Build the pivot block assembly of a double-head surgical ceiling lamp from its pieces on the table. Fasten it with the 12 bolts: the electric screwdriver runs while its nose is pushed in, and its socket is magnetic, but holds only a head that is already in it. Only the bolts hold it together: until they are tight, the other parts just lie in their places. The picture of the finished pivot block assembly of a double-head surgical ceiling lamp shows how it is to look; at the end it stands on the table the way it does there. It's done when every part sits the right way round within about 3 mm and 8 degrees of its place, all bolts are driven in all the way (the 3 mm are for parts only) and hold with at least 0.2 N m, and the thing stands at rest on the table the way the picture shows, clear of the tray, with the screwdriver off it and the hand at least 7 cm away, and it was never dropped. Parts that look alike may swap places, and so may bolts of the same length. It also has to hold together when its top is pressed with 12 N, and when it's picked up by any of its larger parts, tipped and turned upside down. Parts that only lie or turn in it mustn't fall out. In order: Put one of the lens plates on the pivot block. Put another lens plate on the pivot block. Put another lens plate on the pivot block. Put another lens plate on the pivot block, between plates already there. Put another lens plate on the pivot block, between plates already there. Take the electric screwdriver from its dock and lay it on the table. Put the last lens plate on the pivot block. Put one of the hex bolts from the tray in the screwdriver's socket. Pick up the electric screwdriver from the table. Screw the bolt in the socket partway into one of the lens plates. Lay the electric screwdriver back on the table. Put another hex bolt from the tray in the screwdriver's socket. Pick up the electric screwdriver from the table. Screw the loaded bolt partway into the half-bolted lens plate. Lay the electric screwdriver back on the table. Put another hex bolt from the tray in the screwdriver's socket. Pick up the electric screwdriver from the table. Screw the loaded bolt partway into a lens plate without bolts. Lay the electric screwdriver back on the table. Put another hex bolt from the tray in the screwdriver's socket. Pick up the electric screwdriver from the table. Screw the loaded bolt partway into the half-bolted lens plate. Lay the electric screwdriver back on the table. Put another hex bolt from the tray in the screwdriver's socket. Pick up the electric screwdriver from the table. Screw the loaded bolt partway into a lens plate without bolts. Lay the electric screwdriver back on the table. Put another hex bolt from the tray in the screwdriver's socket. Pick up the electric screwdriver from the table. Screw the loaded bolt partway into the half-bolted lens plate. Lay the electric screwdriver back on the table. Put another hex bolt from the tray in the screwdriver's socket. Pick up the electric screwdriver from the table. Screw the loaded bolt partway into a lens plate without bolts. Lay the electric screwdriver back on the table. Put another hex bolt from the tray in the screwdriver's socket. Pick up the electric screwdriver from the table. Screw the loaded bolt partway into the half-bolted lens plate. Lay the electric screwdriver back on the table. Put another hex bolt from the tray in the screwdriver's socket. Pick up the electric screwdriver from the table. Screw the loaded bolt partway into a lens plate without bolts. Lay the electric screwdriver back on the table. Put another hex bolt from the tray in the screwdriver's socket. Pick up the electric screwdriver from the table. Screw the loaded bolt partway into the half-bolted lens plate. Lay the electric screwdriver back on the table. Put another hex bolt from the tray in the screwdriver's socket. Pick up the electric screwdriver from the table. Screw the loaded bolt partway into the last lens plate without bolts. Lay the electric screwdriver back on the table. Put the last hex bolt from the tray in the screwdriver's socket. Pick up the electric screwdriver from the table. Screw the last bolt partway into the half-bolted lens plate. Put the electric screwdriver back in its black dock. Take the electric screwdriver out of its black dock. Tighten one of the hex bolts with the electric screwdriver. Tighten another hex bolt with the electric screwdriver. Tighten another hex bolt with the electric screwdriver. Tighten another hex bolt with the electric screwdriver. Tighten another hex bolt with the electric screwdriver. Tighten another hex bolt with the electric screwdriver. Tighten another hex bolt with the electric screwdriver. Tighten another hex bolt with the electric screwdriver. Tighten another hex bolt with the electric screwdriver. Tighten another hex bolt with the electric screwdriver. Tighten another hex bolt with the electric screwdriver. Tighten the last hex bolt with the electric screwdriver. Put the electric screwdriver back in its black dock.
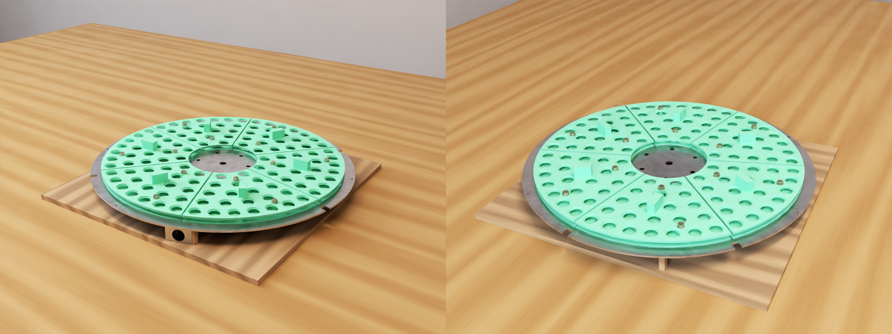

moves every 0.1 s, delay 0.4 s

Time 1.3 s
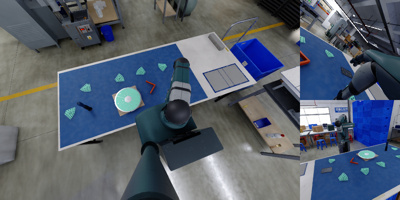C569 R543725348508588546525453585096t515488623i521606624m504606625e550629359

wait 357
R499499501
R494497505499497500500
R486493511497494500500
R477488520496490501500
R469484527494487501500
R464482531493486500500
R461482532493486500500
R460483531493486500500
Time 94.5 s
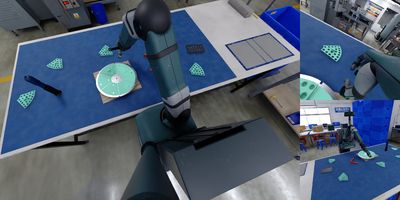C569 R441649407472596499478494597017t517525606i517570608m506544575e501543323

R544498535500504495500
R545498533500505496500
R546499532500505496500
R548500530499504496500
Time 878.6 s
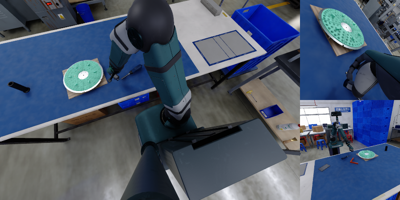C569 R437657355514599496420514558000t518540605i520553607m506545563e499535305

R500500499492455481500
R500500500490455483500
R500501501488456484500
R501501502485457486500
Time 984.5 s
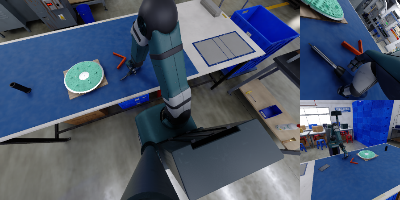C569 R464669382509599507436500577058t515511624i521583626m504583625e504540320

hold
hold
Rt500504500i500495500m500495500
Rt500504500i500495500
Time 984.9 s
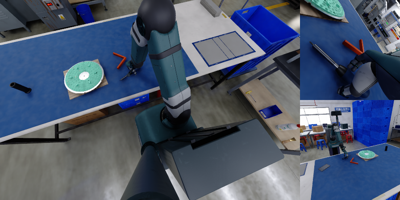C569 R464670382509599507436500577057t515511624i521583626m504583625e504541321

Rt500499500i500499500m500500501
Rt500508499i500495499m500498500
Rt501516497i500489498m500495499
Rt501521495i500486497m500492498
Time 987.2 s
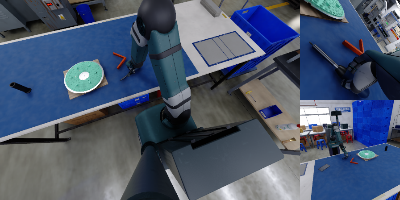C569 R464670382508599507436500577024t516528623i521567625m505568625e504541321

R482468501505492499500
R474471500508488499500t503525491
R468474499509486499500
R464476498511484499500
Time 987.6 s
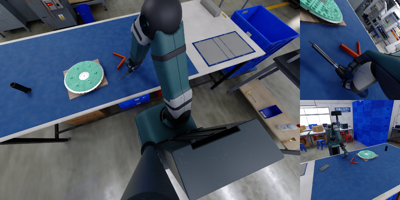C569 R463663381509599508435500576024t516528624i522567625m505568625e507537316

R464479497512484498500
R464481497513484498500
R464481496514484499500
R466482494516484499500
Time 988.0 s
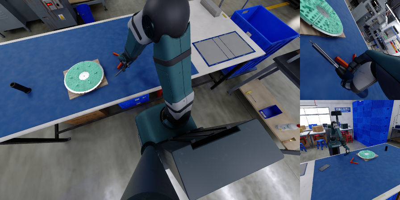C569 R453650382508598519424494564024t516528624i522567625m505568625e508533309

R467483492517483499500
R467485491517484499500
R467487491517485499500
R466489490518485499500
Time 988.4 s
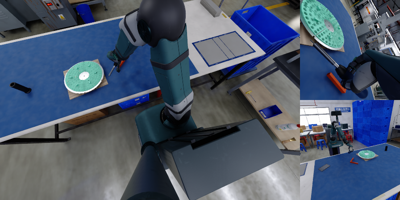C569 R439642382504592538411487543024t516528624i522567625m505568625e505533306

R466490489518485499500t502525491
R466490489519486499500
R467490489519487500500
R467491487519488500500
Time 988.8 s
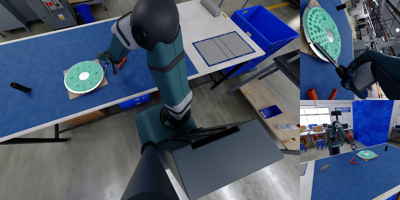C569 R424635380495580560403481517024t517528624i522567625m505567625e502534305

R467491485519488501500t501525491
R466491485519489501500
R466492484518490501500
R466493483517490501500
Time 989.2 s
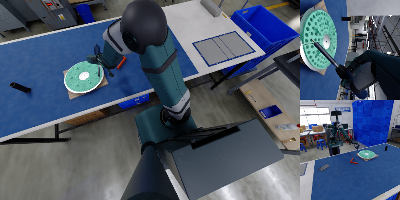C569 R410631377482561577402482492024t517528624i522567625m505567625e496536305

R466495481517491501500
R466496480517492502500
R465496478516492502500
R464496478514493502500t500524491
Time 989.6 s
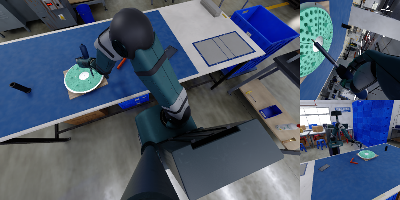C569 R395626372469539587405487472024t517528624i522567625m505567625e489540305

R464495479513493502500
R468498481512494502500
R475503483510496502500
R483510488507497502500t501525491
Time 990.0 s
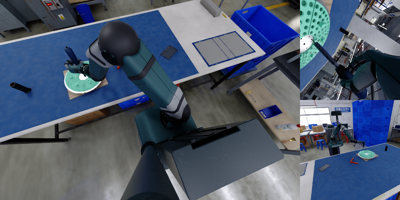C569 R380624365457517589410494458024t517528624i522567625m505567625e480546304

R490516491504498501500
R496517495
R499515498
R500510499
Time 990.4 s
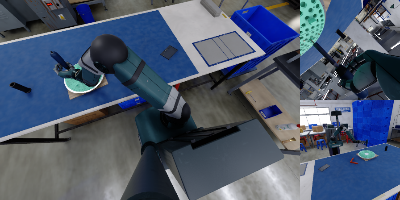C569 R367623358450501587413499450024t517528624i522567625m505567625e472552303

hold
hold
hold
hold
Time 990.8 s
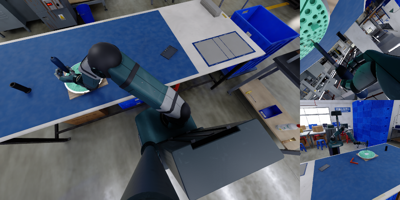C569 R364629355449497586414500449024t517528624i522567625m505567625e467558304

hold
hold
hold
hold
hold
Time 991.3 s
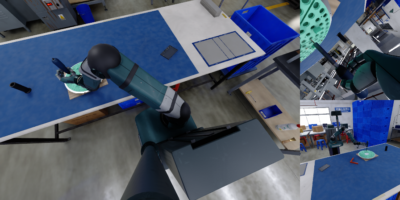C569 R364631355448497586414501448024t517528624i522567625m505567625e467559304

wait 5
Rt500524491
hold
hold
hold
Rt501525491
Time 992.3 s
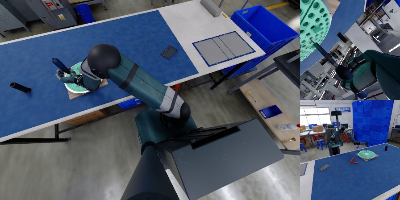C569 R364631355448497586414500448024t517528624i522567625m505567625e467559304

hold
hold
hold
hold
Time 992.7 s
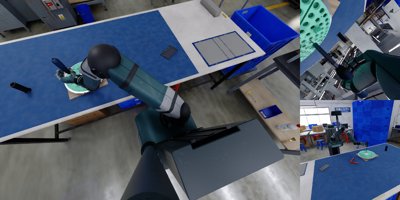C569 R364631355448497586414500448024t516528624i522567625m505567625e467559304

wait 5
Rm500491496
hold
R500495500
R500487501
R501479501
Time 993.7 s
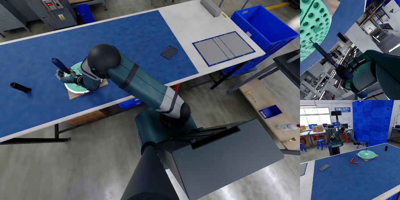C569 R364631355448497586414500448024t516528624i522567625m505567625e467559304

R501475500
R506478504497501500500
R516487511493503499500
R525495517489504498500
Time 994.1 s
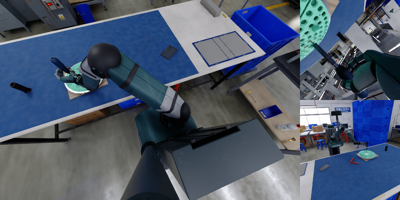C569 R364629355449497586414500449024t516528624i522567625m505567624e468558304

R531501519486506498500
R533504521484507498500
R534505522484507499500
R534505522484508499500
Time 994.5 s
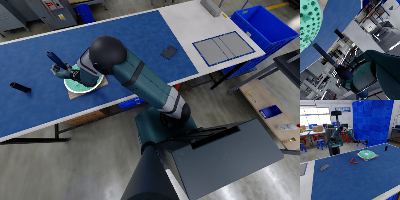C569 R367621357450502587413499450024t516528624i522567625m505567624e473551303

R533506520484508499500
R533505520483509499500
R534505520483510499500
R534505519482510500500t501526491
